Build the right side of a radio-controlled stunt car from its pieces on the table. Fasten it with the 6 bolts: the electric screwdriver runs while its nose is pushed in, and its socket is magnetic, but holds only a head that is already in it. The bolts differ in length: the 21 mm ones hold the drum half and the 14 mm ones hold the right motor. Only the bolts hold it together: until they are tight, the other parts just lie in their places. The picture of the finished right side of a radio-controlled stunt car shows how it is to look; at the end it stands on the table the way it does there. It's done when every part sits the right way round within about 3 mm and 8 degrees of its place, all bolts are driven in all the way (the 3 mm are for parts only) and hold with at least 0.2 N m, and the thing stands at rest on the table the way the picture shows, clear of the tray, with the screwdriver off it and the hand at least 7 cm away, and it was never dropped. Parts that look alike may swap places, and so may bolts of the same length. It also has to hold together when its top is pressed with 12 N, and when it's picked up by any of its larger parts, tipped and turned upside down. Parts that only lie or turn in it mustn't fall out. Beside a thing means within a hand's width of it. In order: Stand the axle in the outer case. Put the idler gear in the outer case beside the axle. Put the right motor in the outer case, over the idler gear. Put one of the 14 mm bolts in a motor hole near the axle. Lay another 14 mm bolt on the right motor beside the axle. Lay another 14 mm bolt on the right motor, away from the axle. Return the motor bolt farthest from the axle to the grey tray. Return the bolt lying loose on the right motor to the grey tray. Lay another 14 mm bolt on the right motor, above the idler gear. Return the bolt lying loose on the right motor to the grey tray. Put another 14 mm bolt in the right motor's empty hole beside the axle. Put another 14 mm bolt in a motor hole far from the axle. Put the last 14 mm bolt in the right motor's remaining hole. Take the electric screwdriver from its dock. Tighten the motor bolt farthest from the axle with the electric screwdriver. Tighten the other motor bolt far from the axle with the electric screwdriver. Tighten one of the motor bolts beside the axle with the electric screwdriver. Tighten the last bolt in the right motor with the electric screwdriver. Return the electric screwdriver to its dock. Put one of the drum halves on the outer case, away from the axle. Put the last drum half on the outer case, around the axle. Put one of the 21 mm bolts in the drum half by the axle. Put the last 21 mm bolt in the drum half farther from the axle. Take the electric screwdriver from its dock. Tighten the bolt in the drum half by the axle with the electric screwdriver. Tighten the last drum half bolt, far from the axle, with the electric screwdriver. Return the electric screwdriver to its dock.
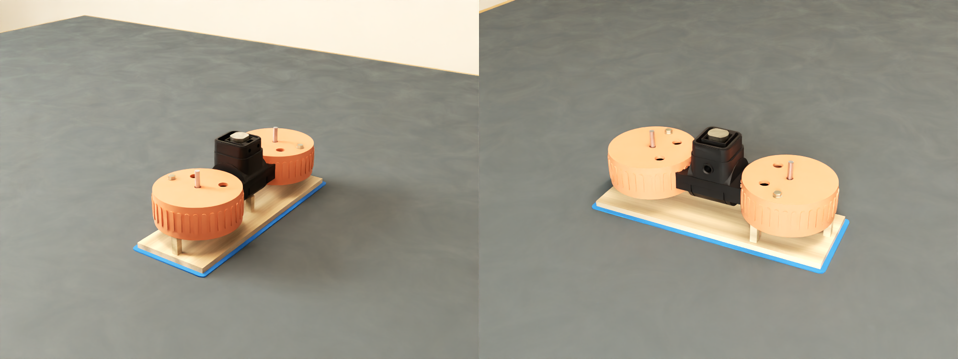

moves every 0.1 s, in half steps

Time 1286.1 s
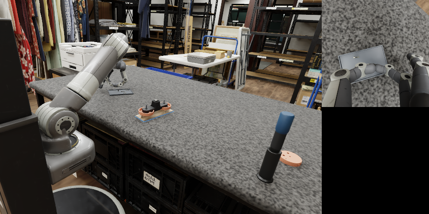C524 R433598549497592460400495496000t500489658i530594676m500508660r470595676e449530478

R513486489504526500500
R518486485507534499500
R520484481507538499500
R525486479507542499500
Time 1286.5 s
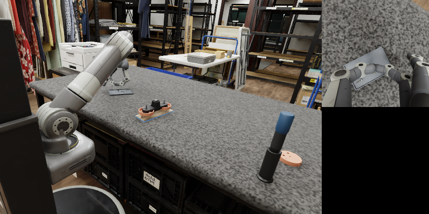C524 R436594545489594467402495519000t500489658i530594676m500508660r470595676e455527470

R524488481508544498500m500484490e537484445
R523488479508544498500
R524488477508544498500
R524488477507544495500
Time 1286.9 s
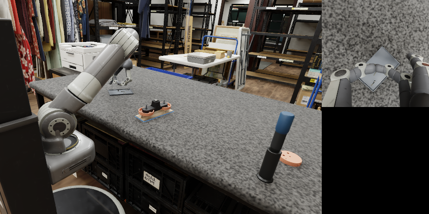C524 R441592541481596478414495551000t500489658i530594676m500508660r470595676e462523458

R524488477507544495500
R523488479507546495500t500509494
R520488479506546494500e502476446
R520488479504544493500
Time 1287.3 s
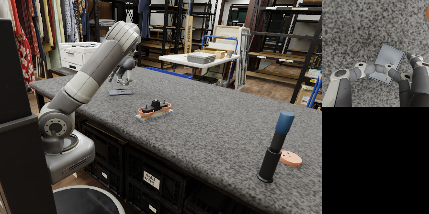C524 R446589536480598489437496577000t500489658i530594676m500508660r470595676e463517445

R522488480504542493500
R521488478504544493500
R520490479504544493500
R522492480502544492500
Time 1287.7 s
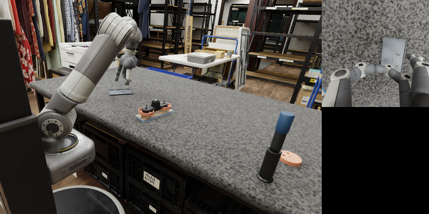C524 R451587532484599498466496594000t500489658i530594676m500508660r470595676e458510435

R522494480502544492500e472476464
R520496479502544492500
R520496479500544491500
R520494479499544490500
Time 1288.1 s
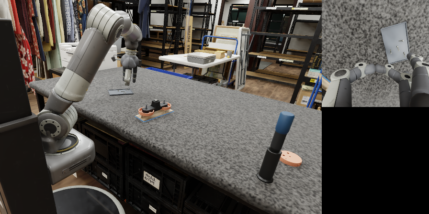C524 R456586527491600504500496600000t500489658i530594676m500508660r470595676e451505428

R520494479499542490500e463480484
R520496481498542492500
R520496481498544492500
R520496481496544491500
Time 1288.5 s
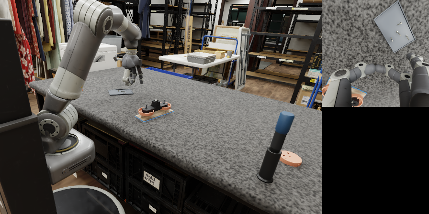C524 R461585523499600504533497594000t500489658i530594676m500508660r470595676e442500425

R522494480495544493500
R524496481495544493500
R522496480495544493500
R519496483493544492500
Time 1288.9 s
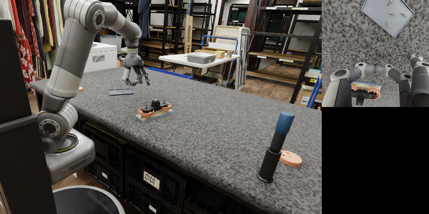C524 R466584518505600499563497578000t500489658i530594676m500508660r470595676e436498425

R519496483492544493500
R520496481494544494500e505502507
R522496480493544496500
R524496481491544495500
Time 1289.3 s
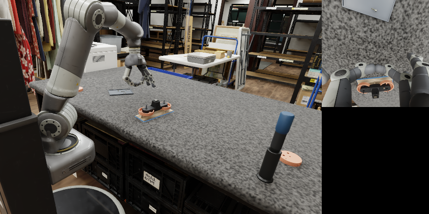C524 R470583514508599492586498552000t500489658i530594676m500508660r470595676e437499427

R523496483491544495500
R521496482490544497500
R524496481491544500500
R523498483491542500500
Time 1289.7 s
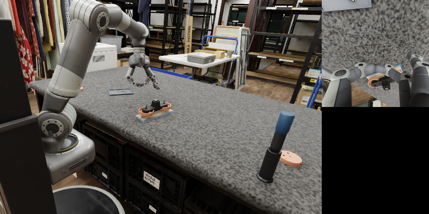C524 R475582510505598483598498519000t500489658i530594676m500508660r470595676e440500430

R523496483489542499500
R523498483491544500500
R524498481491544500500
R525496479490544501500e529514509
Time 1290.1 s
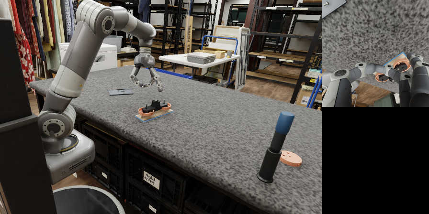C524 R480581506498597475599498486000t500489658i530594676m500508660r470595676e444502433

R524498481491544504500
R524498481491544504500
R523496483491542504500
R524496481493544505500
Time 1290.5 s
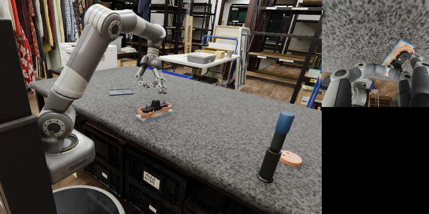C524 R485581502486595471588499453000t500489658i530594676m500508660r470595676e450505435

R526498478493544505500
R525498479493544505500
R526502482494544506500
R527504480494544506500e528514490
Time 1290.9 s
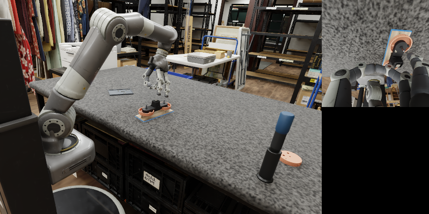C524 R490580498472592474567499426000t500489658i530594676m500508660r470595676e454507435

R525502479493544508500
R523504479495544509500
R522504480498544508500
R523504479498544508500
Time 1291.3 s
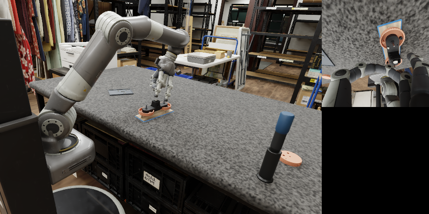C524 R495581493459590482538499408000t500489658i530594676m500508660r470595676e459510432

R525504479498544508500
R526504478500544509500
R524504477500544509500
R522504476500544509500t500509495
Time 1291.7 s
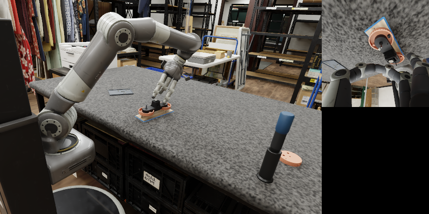C524 R501582489450586497505499400000t500489658i530594676m500508660r470595676e461510427

R522504476502544508500e503498470
R522504476502544508500
R522504476502542508500
R520506481502540508500
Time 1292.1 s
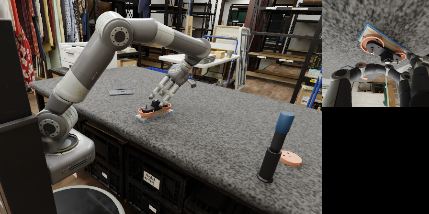C524 R506583484446583516471500404000t500489658i530594676m500507660r470595676e460509421

R517512482503536506500
R515520485504528505500
R511524488504520502500
R507528492502514501500
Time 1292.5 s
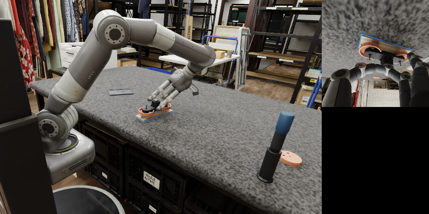C524 R509587481448580530451500413000t500489658i530594676m500507660r470595676e459508418

R503528495500508500500
R501524498500504500500
R500518500
R500512500
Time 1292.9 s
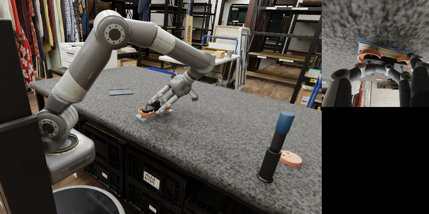C524 R509592481449580532447500415000t500489658i530594676m500507660r470595676e460509418

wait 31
Rt500510494
hold
hold
hold
hold
hold
hold
hold
hold
hold
hold
hold
hold
hold
hold
hold
R498502499
